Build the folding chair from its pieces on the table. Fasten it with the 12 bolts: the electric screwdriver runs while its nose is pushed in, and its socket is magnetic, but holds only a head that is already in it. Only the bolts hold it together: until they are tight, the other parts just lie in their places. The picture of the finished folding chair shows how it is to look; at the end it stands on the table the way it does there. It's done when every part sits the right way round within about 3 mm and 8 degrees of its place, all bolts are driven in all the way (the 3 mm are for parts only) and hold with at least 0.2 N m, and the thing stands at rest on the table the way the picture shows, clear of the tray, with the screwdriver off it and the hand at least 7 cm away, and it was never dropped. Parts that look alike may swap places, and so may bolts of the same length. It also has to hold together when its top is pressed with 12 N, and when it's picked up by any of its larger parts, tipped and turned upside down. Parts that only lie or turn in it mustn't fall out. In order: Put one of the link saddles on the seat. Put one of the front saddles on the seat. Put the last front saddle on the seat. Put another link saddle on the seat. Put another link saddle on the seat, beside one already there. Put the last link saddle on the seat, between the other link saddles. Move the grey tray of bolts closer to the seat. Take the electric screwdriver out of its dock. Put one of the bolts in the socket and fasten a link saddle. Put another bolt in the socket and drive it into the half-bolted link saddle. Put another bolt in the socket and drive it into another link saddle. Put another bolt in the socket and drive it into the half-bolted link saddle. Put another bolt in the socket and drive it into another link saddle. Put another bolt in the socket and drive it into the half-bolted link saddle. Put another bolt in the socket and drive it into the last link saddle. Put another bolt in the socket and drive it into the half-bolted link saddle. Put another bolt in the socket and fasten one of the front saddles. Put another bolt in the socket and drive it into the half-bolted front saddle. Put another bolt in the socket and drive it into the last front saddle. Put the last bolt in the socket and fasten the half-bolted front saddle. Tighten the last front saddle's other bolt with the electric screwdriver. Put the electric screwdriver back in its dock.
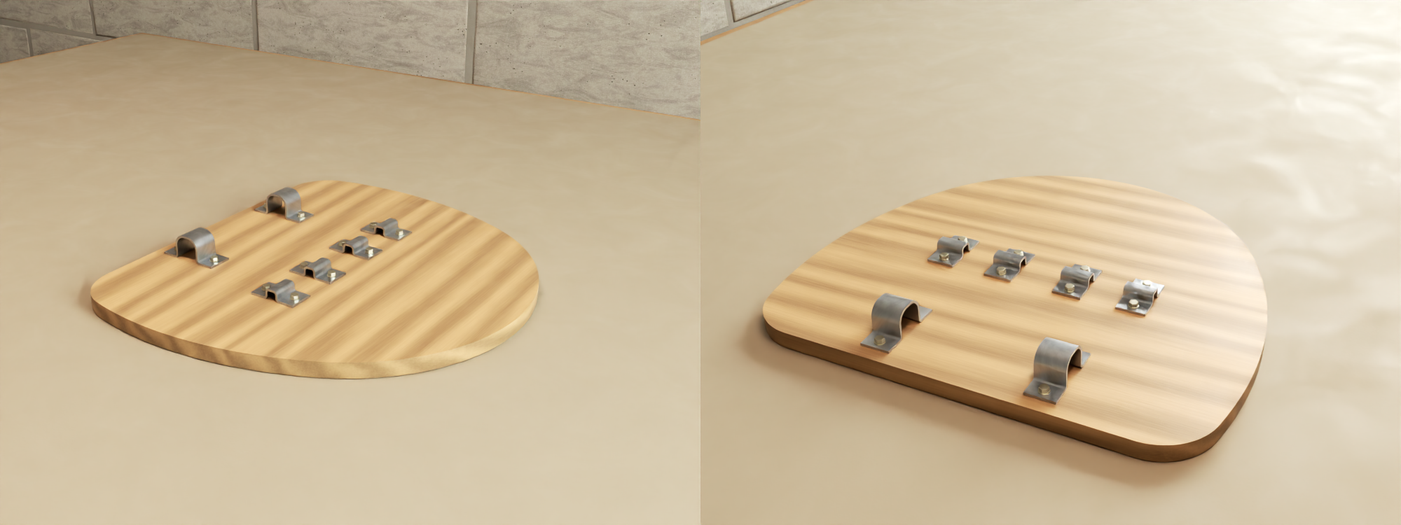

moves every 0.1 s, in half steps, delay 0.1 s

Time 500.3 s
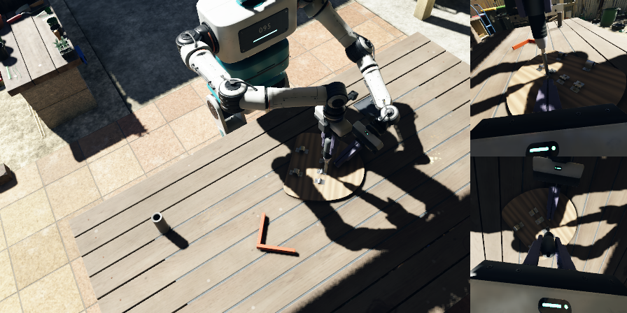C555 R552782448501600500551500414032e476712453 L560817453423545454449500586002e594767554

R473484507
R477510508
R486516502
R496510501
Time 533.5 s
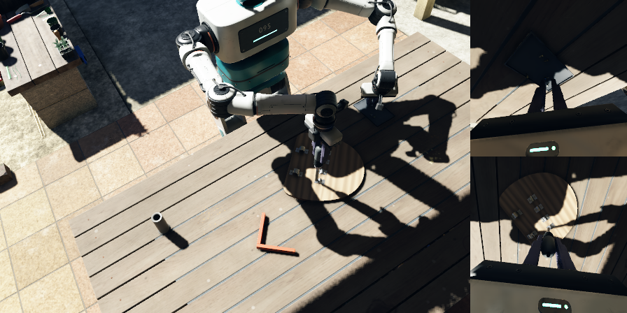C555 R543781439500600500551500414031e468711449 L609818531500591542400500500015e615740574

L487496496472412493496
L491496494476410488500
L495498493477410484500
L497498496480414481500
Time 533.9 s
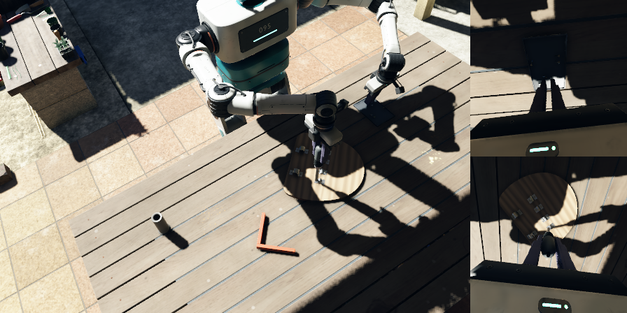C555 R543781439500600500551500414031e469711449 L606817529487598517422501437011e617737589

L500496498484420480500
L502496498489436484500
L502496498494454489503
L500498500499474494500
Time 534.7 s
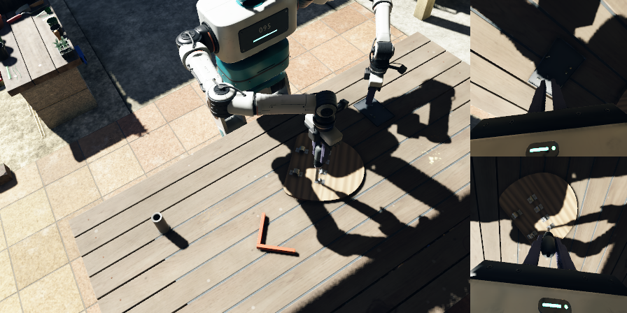C555 R543781439500600500551500414031e468711449 L606816529497600501473500404014e616732602

L500500500
hold
hold
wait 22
L502506502500498500500
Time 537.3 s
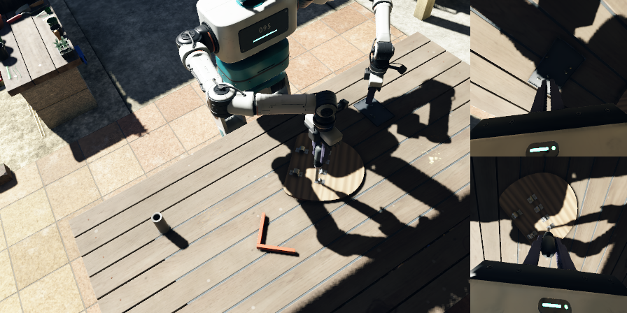C555 R543781439500600500551500414031e468711449 L606816529497600501473500404008e616732602

L504518501500494500500
L504524501500492500500
L502522500500494500500
L500518498
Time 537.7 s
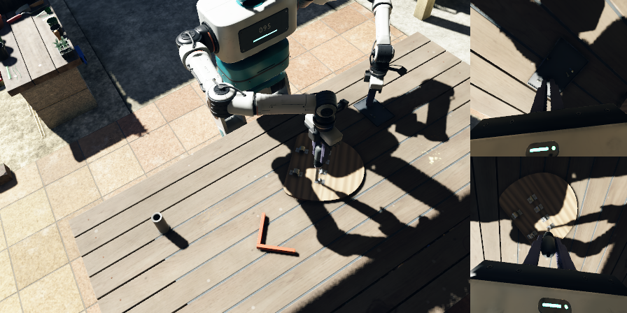C555 R543781439500600500551500414031e468711449 L607820529497600501477500403008e616733601

L500514498
L500510500
hold
hold
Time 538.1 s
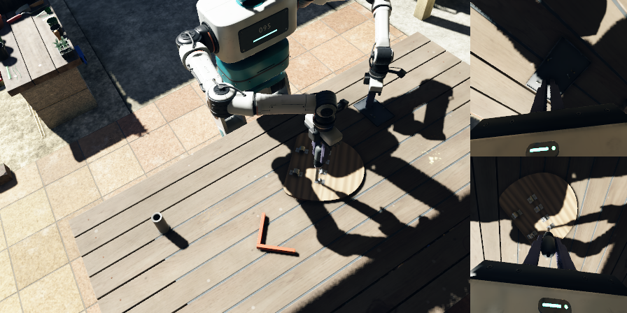C555 R543781439500600500551500414031e468711449 L607822529497600501477500403008e615734601

L500502500500500500503
L500502500500500500503
L500502500500500500503
L500502500500500500492
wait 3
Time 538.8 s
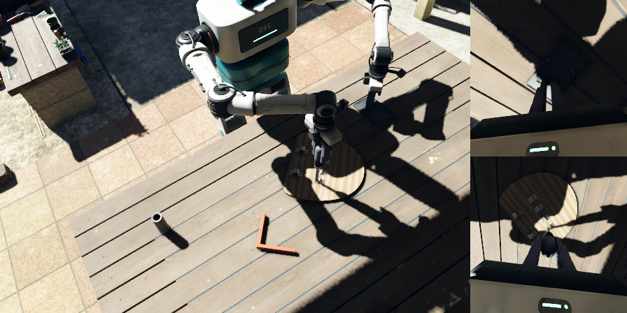C555 R543781439500600500551500414031e468711449 L607822529497600500477500403011e615734601

hold
hold
hold
hold
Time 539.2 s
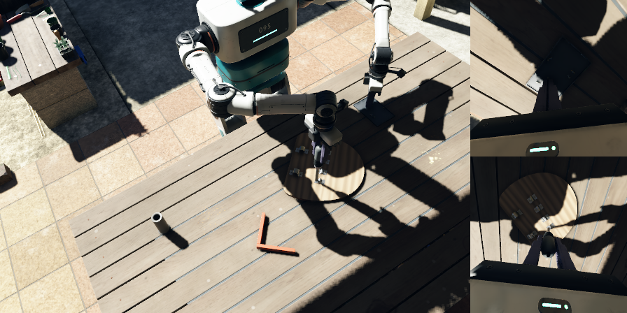C555 R543781439500600500551500414031e468711449 L607822529497600501477500403002e615734601

hold
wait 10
L500502500500500502500
hold
hold
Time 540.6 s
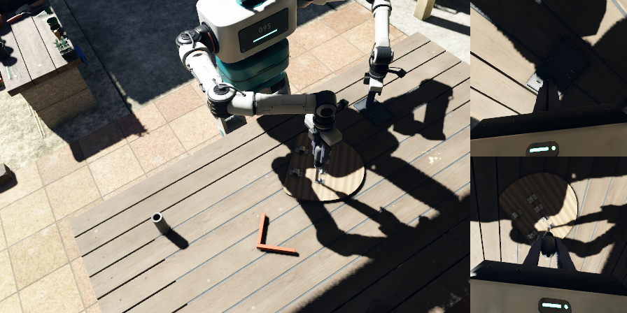C555 R543781439500600500551500414031e468711449 L607822529497600500477500403002e615734601

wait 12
L500484500
R502506500 L498460500500502500500e503478506
R502508500 L486446480500520500500
R500510500 L466446457500542500500
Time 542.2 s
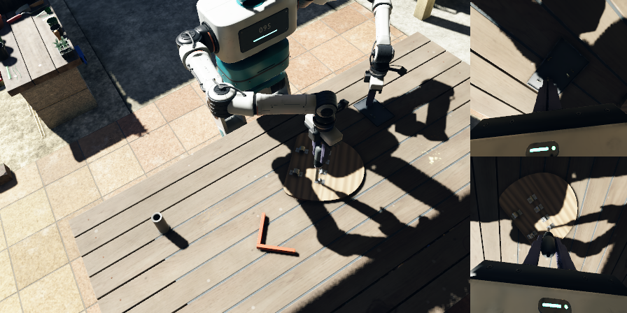C555 R543781439499600500551500414031e469711449 L607818529497600500477500403002e616732602

L450464438500562498500
L441484427500576498500
L435492420500582498500
L435490416495582497500
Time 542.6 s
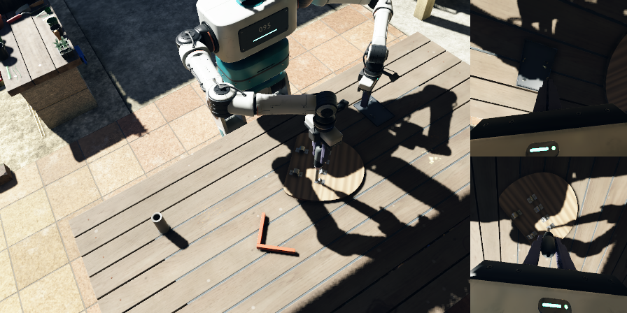C555 R543782439499600500551500414031e469711449 L597810517498600501438500422002e617736589

L435492416489582496500
L435498418483582493500e490510433
L433500418468580493500
L433498418457578497500
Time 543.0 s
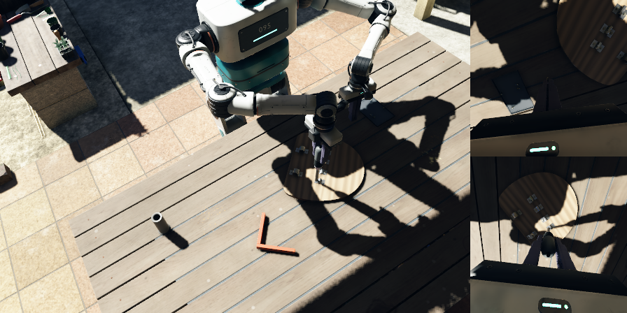C555 R543782439499600500551500414031e469712449 L582809499501600495404500473002e615741570

L433498420448574505500
L436498422443568512500
L434498424444564518500
L433498431445562524500
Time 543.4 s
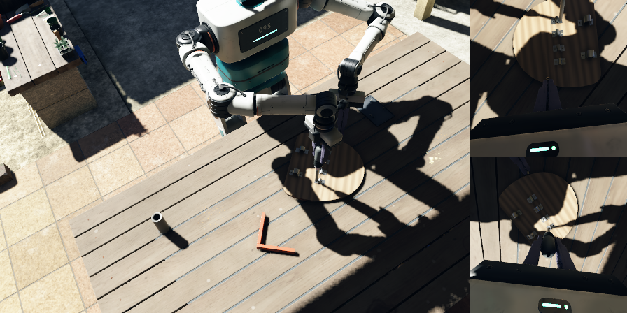C555 R543782439499600500551500414031e469712449 L567808482487592462404499529002e614744572

L443496441454554528500e498508511
L457492451462544529500
L461490454468540528500
L453502453471542530500e458572467
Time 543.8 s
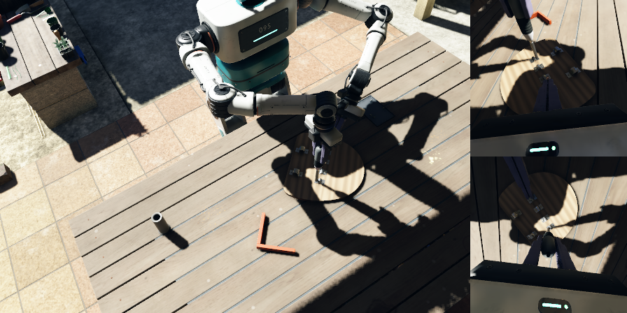C555 R543782439499600500551500414031e469712449 L554807469452570447425499566002e613747574

L442514447471544531500
L439526456478532526500
L452536468488514512500
L470538481
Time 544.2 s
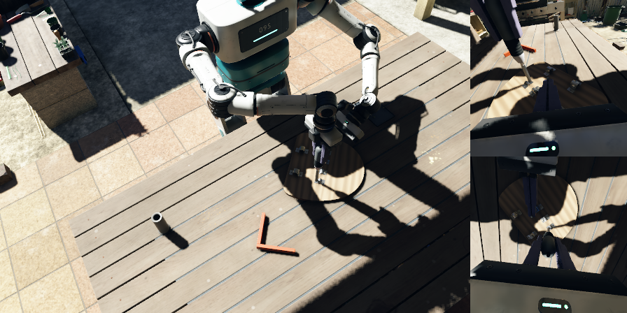C555 R543782439499600500551500414031e469712449 L542810459424546454448499585002e601762563

L486528490
L495520497
L500516502
R500504500 L502512502
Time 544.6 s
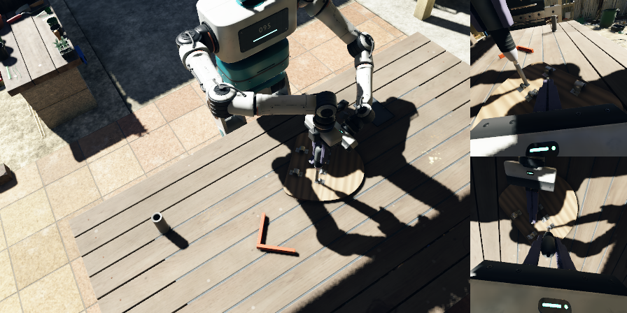C555 R543782439499600500551500414031e469712449 L538816456423545454449500586002e597766559

R500500502
hold
hold
R500502500
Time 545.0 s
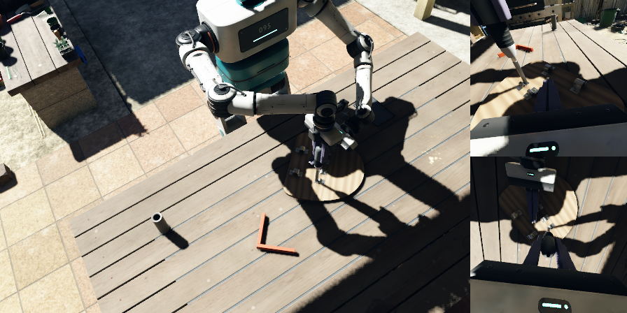C555 R543781439499600499551500414031e469711449 L538817457423545454449500586002e596767560

hold
hold
hold
hold
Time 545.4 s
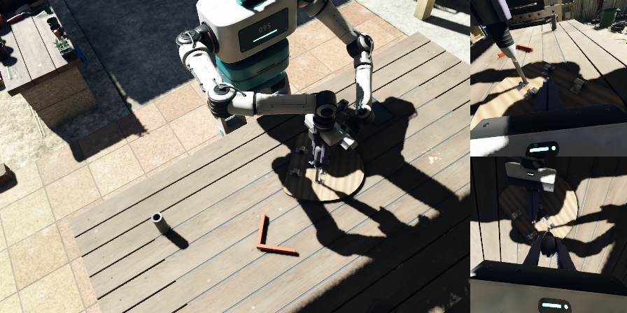C555 R543781439500600500551500414031e469711449 L538817457423545454449500586002e596767560

hold
hold
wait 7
R500488500
R500464502 L500504500
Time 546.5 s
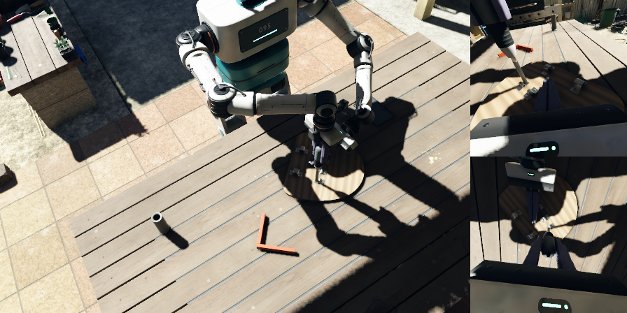C555 R543781439500600500551500414031e469711449 L538817457423545454449500586002e596767560

R499434504502510500500
R497416509500526498500
R497430515500552500500 L500498500497500505500
R496464525500580500500 L500484502491500516500
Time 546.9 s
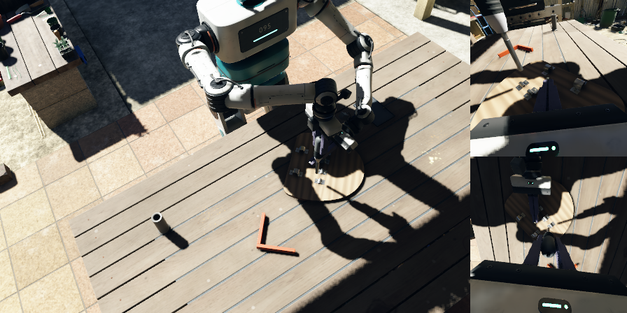C555 R542768441500600500538500407031e468706449 L538817456423544454449500586002e596767560

R493492530500598500500e492482499 L500472502486500523500
R489498532500604500500 L500472502486500523500
R491496532500604500500 L500478502489500518500
R493498532500604500500
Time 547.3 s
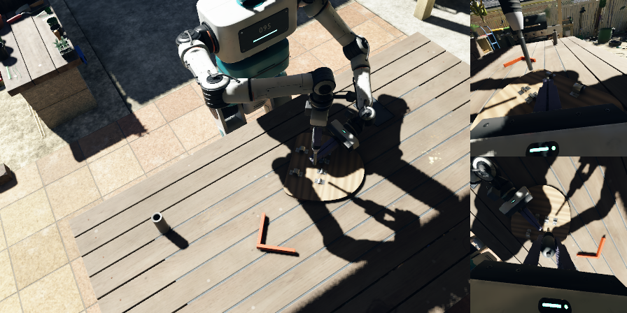C555 R541765447500600500467500406031e466701449 L538812457417528451449500586002e593771562

R495498531500602500500 L502498500498500502500
R495498531500600500500
R495502527502584500500 L500500500
R497508517502556500500
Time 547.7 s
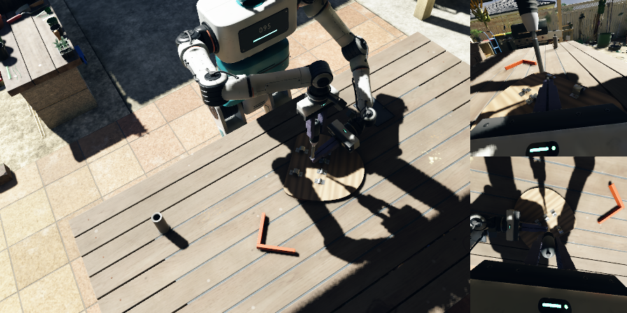C555 R539765454500600500411500454031e465699449 L538811457417525450449500586002e592772562

R497508509500532502500
hold
R500498502500502500500
hold
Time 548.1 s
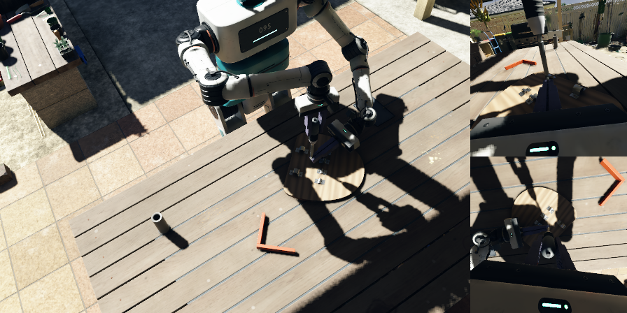C555 R539767456499600500404499473031e465699450 L538811457417525450449500586002e592772562

hold
hold
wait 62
R500506500
R500516500
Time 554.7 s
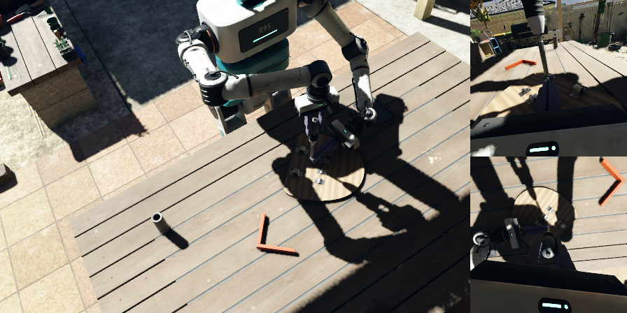C555 R539767456500600500404500473031e464699449 L538811457417525450449500586002e592772562

R498518500
R498512500
R500506502500478500500
R503502504500440500500e502500502
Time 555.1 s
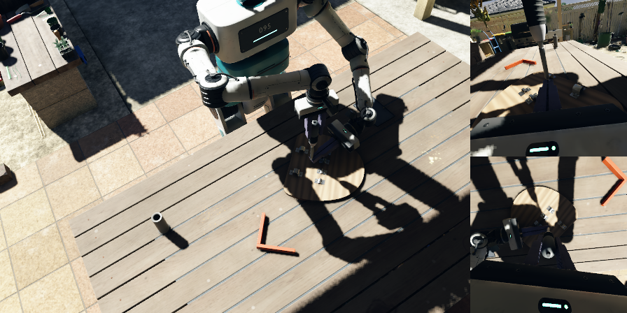C555 R539770456500600500404500471031e464700449 L538812457417525450449500586002e592772562

R503500504500414500500
R503498504500404500500
R501500504500402500500
R501500504500404498500
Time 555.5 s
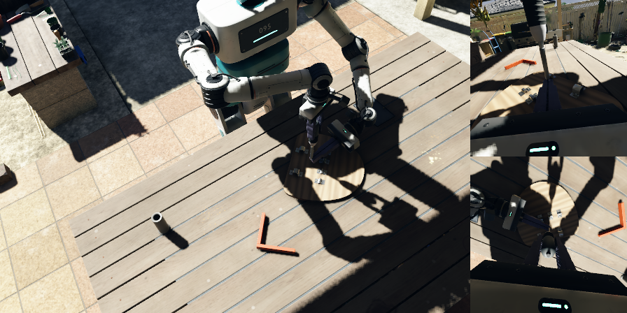C555 R540770456499600500441499419031e465701449 L538812457417525450449500586001e592772562

R501500504502404500500
R501500504502404500500
R499500504500402500500 L500498500
R499500504500402500500 L500498500498500502500
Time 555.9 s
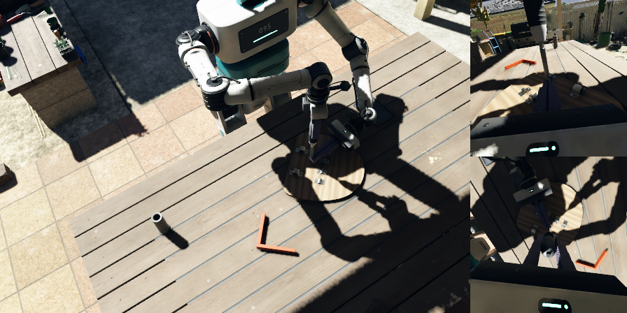C555 R540770457500600500510500400031e465703449 L538812457417525450449500586002e592772562

R499500504502426500500
R500500502502464500500
R500500502
hold
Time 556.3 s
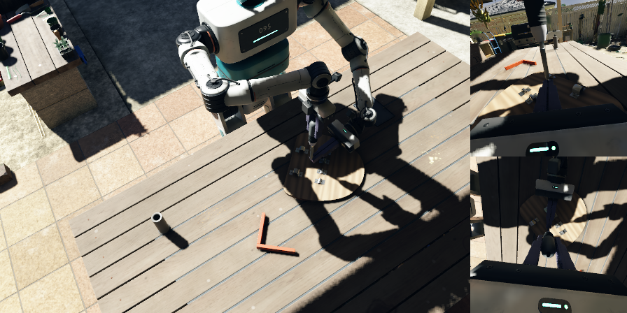C555 R539770458500600500551500414031e465705448 L538811457417524450449500586001e592772562

hold
hold
hold
hold
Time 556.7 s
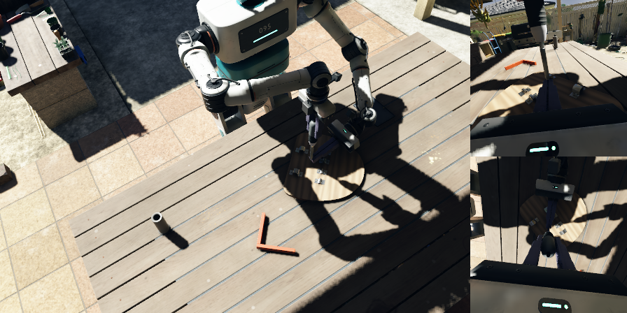C555 R539770458500600500551500414031e465705449 L538811457417524450449500586001e592772562

R500500500502512500500
R502498498502548500500
R502498498502582500500e498488502
R502498498500596500500
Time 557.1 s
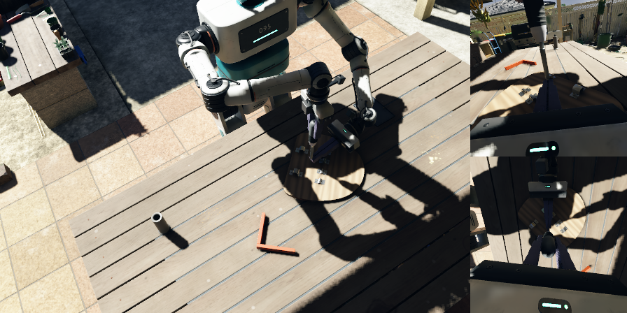C555 R540770457500600500529500404031e465705449 L538811457417524450449500586002e592772562

R502498498500596498500 L500498500
R499498496500596498500
R499498496500598500500
R499498496500598500500
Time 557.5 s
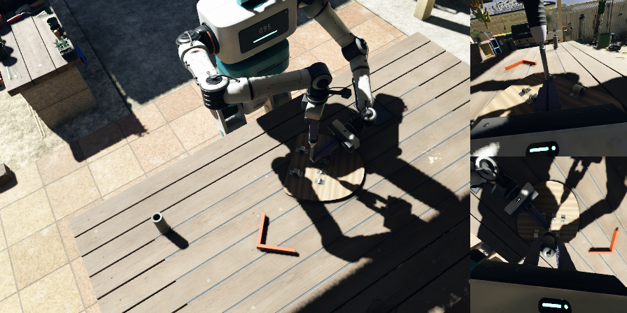C555 R539770456500600500457500410031e465702449 L538811457417524450449500586002e592773562

R498500498500596500500
R496500499500596498500
R496498499500584498500
R498498498500548500500
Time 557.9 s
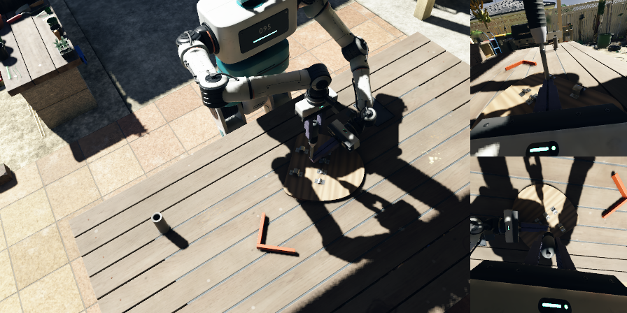C555 R539770456500600500408500460031e464701449 L538811457417524450449500586001e592773562

hold
R500500500500502500500
hold
R500498500
hold
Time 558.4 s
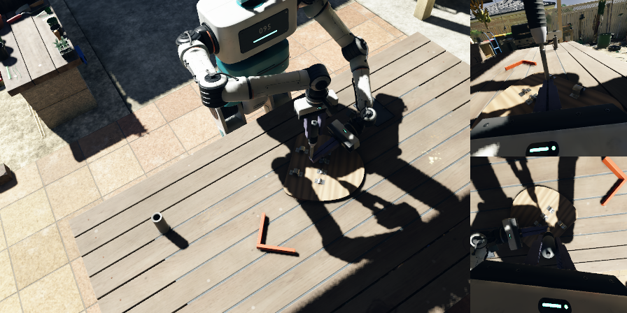C555 R539770456500600500404500473031e464700449 L538811457417524450449500586002e592773562

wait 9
L500500500500500500514
L500502500500500500508
R500496500
L509496506
L523488516
L539474526
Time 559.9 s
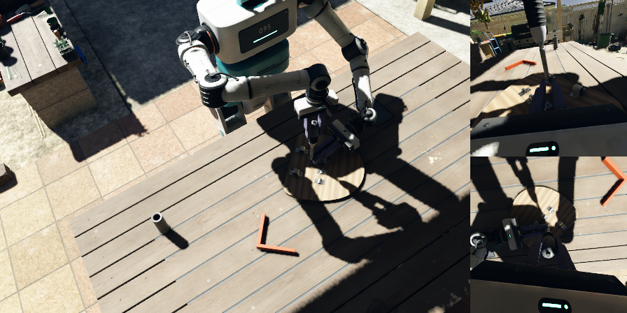C555 R539770456500600500404500473031e464700449 L539811457417524450449500586009e592773563

L548460532
R503498495500486500500 L544456529
R508498486500462500500 L532462521500502500500
R512498478500434500500 L518476511
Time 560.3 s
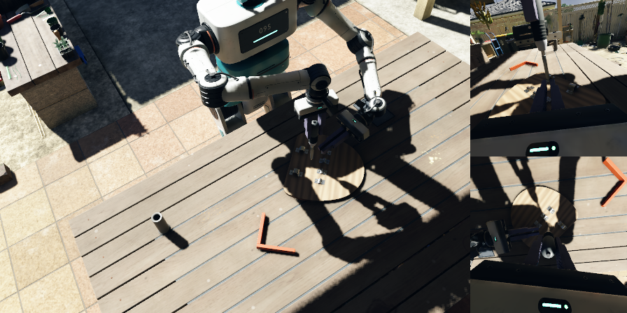C555 R539770455500600500405500469031e464700449 L548804463417525450449500586010e599769570

R515500471500412500500 L507490503
R516498467500400500500 L502498500500500500500
R520498464500396498500
R520500464500394498500e519506507
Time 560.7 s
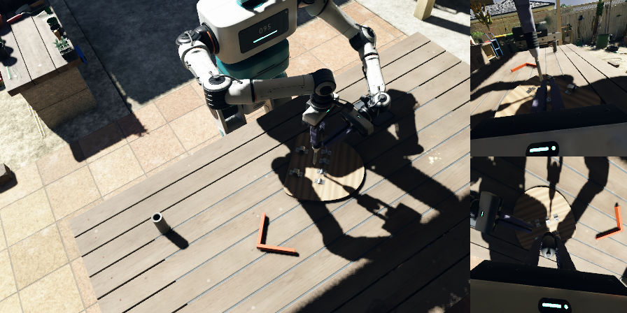C555 R542770449500600500440500420031e467703450 L551801465417525451449500586010e600767571

R520500464500392500500
R520502464498394500500
R520506464498396498500
R516520473500422498500
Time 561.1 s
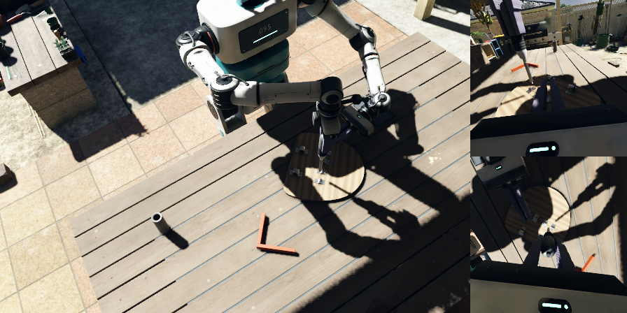C555 R547771441500600501515501401031e472705452 L551801465417525451449500586010e600767571

R508538486500460500500
R501538496
R498522500500496500500
R496508501
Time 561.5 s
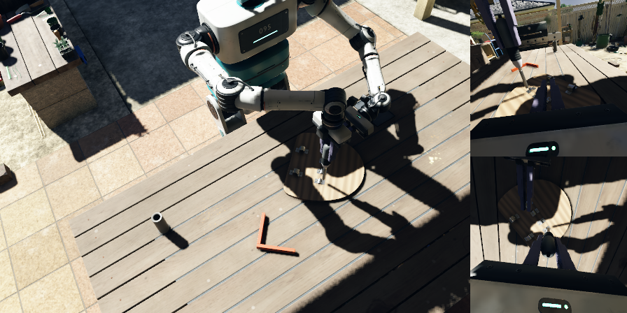C555 R549777438500600500550500414031e475710452 L551801465417525451449500586010e600767571

hold
hold
hold
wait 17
R500500498 L506502509505496493500
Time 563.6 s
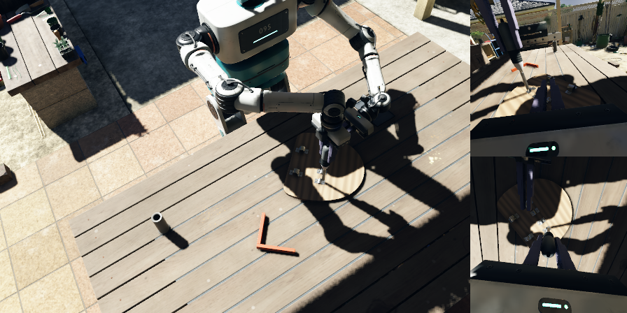C555 R548779438500600501551501414031e474710452 L551801465417525451449500586010e600767571

R501502494 L521508525515490479500
R501502494 L540510544524486465500
R499502496 L560510563536480451500
R500502498 L570512575545476443500
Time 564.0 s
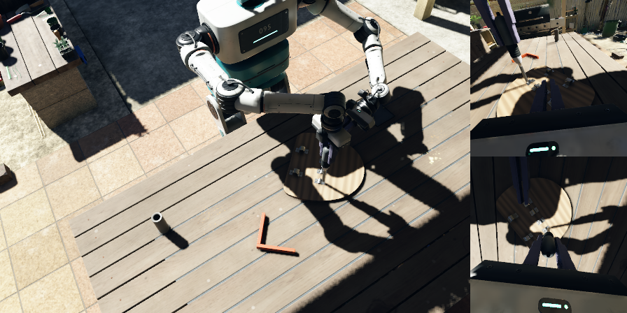C555 R548779437500600501551501414031e475711452 L555802470425542449444500583010e607760578

R502502500 L571514579549474445500
R506502501 L570514577552468448500
R507502505 L575512578555456454500
R503502506 L577508580553440464500
